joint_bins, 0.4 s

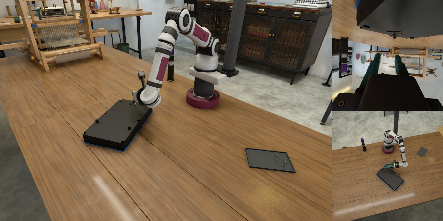R joints -12 56 97 -82 101 -50, 323 -119 104, -35 -86 -37, 92 -40 5, 31. Camera 803 615 538, -57 -64 -52, -75 66 1

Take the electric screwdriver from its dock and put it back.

173 83 153 174 110 165 184
